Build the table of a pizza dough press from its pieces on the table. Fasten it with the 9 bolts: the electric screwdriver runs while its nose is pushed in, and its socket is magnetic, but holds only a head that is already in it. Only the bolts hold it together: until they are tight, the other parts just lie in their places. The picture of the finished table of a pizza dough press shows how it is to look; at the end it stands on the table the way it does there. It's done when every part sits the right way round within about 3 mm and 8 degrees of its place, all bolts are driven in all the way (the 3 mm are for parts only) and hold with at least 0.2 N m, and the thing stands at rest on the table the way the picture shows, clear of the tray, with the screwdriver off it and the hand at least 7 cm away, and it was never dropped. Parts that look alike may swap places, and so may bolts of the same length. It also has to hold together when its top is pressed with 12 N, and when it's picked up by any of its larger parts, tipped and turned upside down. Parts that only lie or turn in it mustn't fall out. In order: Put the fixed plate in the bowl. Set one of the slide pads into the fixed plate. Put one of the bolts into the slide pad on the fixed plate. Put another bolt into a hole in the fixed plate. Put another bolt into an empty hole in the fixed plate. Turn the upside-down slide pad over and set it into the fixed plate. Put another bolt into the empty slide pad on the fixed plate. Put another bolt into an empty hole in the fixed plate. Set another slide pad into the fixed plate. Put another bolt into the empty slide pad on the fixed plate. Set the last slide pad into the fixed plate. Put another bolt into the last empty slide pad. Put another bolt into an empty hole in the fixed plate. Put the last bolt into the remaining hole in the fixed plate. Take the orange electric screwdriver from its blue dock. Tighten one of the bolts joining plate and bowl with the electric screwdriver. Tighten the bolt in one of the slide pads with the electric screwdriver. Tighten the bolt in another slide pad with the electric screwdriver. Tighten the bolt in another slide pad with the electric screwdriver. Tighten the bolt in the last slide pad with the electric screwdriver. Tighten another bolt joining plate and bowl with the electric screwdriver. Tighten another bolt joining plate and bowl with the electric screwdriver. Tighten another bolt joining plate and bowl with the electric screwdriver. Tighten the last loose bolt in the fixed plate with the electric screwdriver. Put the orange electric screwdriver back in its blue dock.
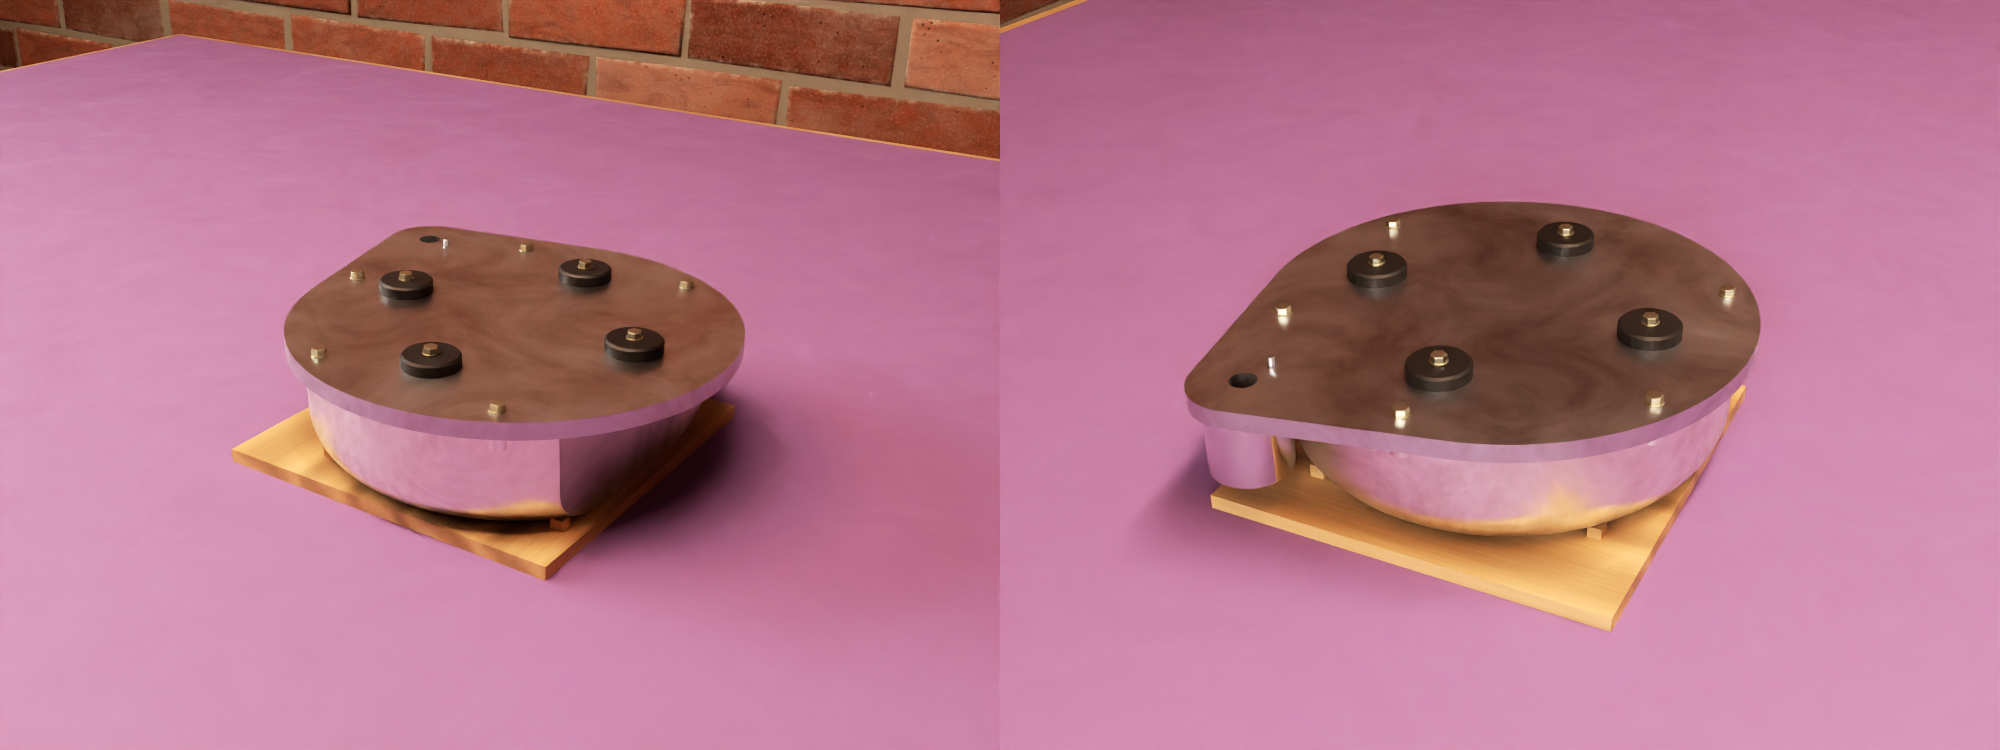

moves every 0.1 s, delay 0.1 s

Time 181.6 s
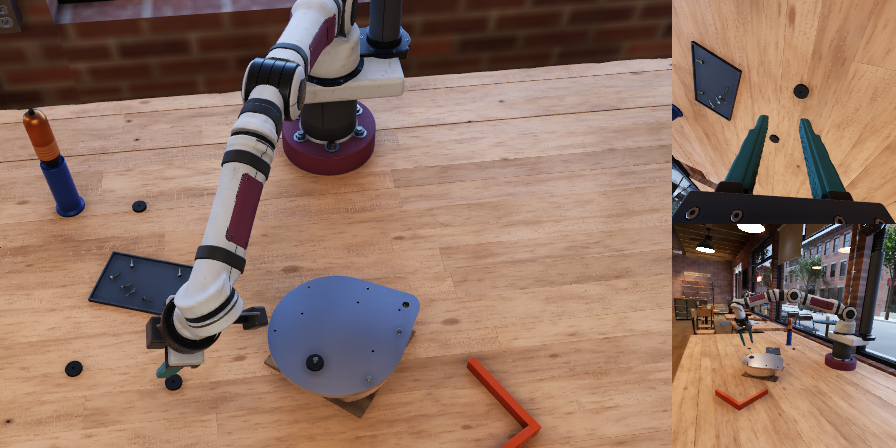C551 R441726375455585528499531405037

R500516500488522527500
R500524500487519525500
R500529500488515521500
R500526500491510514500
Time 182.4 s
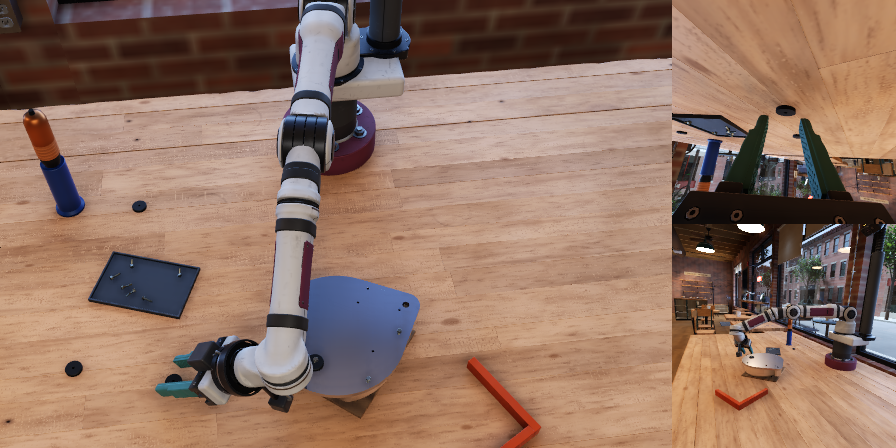C551 R441740375432567530460501408037

R500500500499500500500
hold
hold
hold
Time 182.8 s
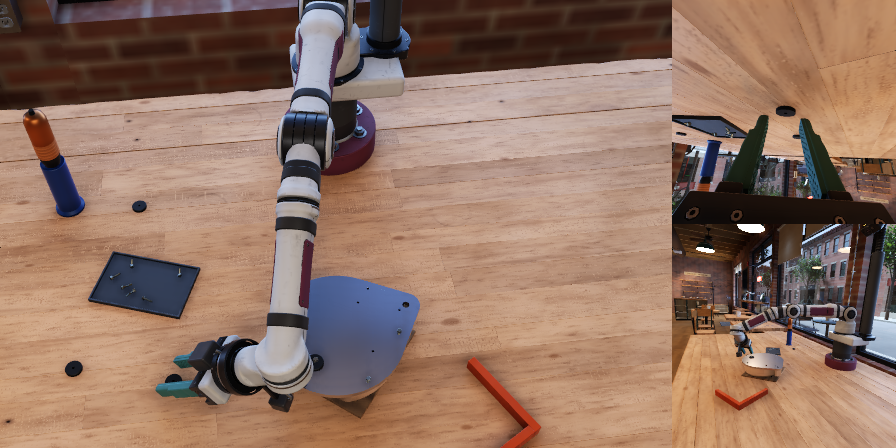C551 R441741375432567530460501408037

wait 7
R499501499
R499503499
R499504500
R500504500
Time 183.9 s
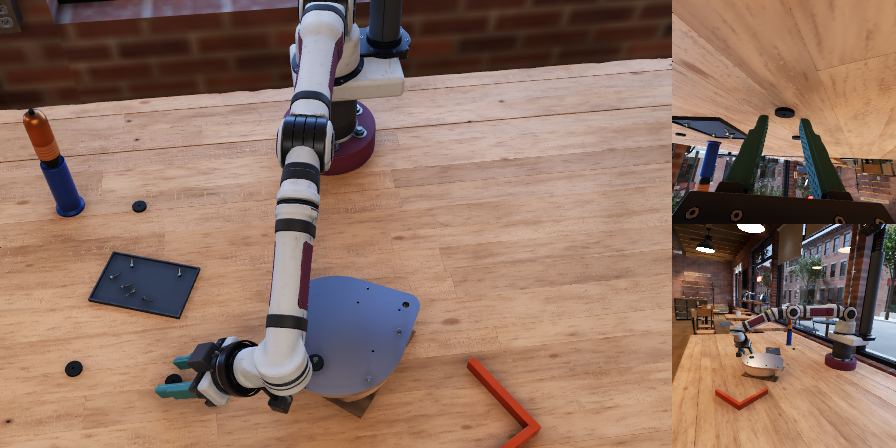C551 R441741375432567530460501408037

R500503500
R500502500
R500501500
R500500500500500500464
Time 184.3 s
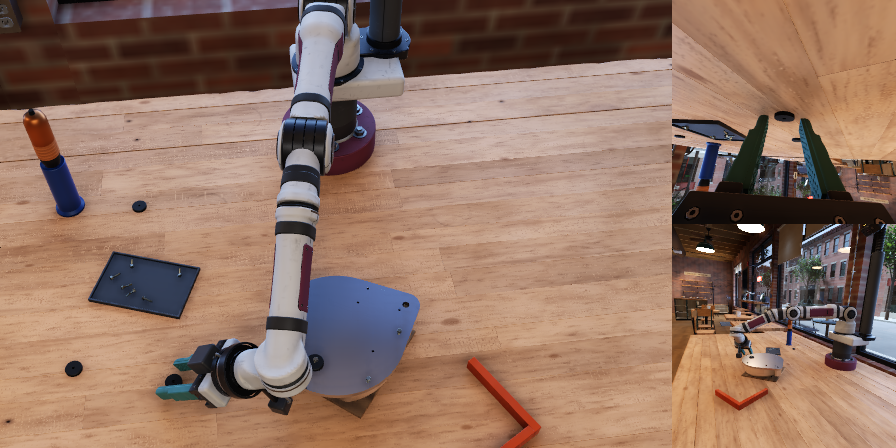C551 R441742375432567530460501408037

hold
R500500500
hold
hold
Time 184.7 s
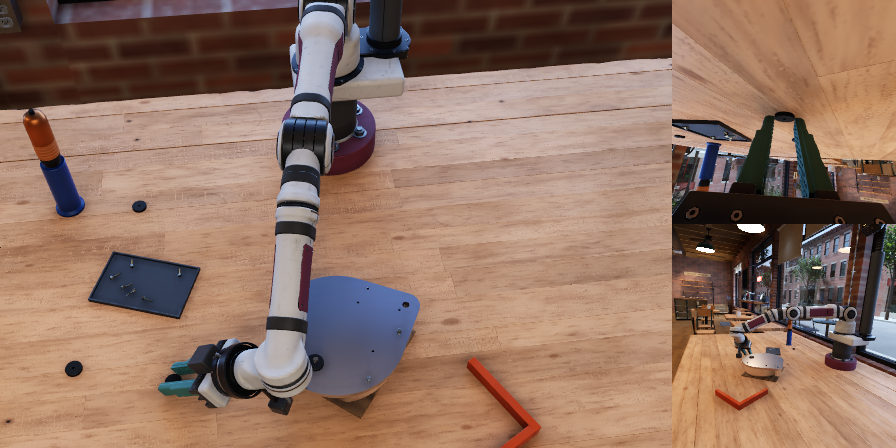C551 R441742375432567530460501408023

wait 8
R500498500500500499500
R500496501499500497500
R501493501495502488500
R502490502490504478500
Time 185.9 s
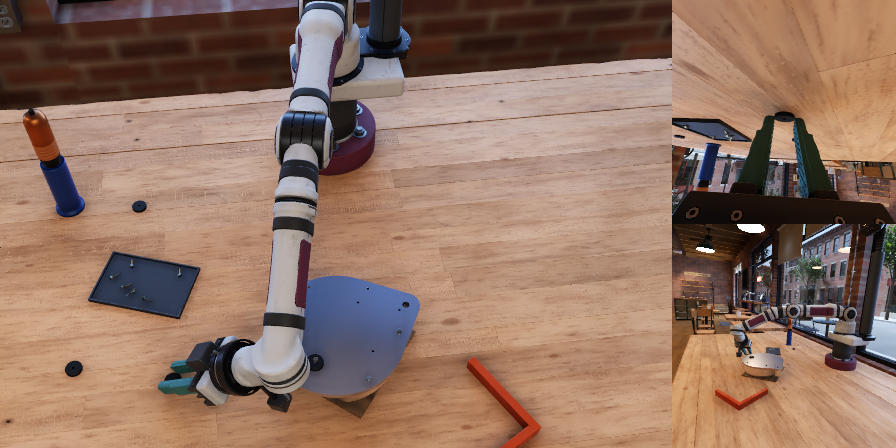C551 R441741375437572528460501408023

R504489505487506472500
R506491507485506469500
R508494508484506467500
R510497509483506466500
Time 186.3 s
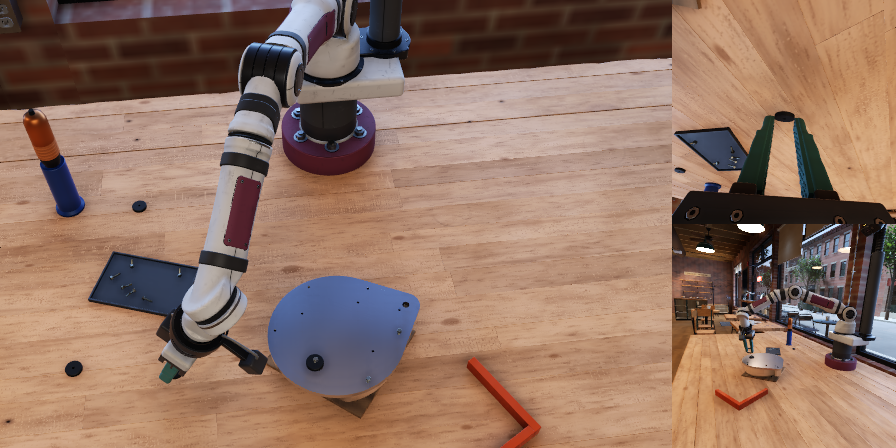C551 R443737378475596514453501412023

R511499509482506467500
R511500508482506469500
R511502507481506469500
R510505507480506469500
